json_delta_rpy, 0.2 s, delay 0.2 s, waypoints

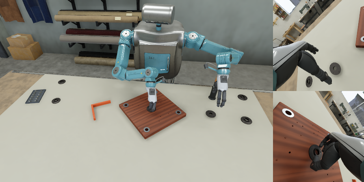R 589 6 793, 1 -9 -100, 98 19 -1, 23, tips 17 20 107, 17 73 108, 6 43 74. L 565 375 902, 0 0 -100, -100 -8 0, 96, tips 15 12 123, 21 -106 124, 4 -106 125. Base. Camera 1351 72 1550, -76 -16 -63, -18 98 -3

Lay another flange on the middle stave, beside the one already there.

{"right": {"position": {"x": 0.5, "y": -15.9, "z": 17.5}, "rotation": {"roll": 0.8, "pitch": 0.3, "yaw": 0.0}, "thumb": {"thumb_x": -0.1, "thumb_y": -0.2, "thumb_z": 0.0}, "index": {"index_x": 0.0, "index_y": 0.1, "index_z": -0.1}, "middle": {"middle_x": 0.0, "middle_y": 0.5, "middle_z": -0.6}}, "left": {"position": {"x": 0.0, "y": -0.1, "z": 0.1}, "rotation": {"roll": 0.5, "pitch": 0.0, "yaw": -0.1}}, "base": {"forward": 0.1, "left": 0.5, "turn_left": 0.0}}
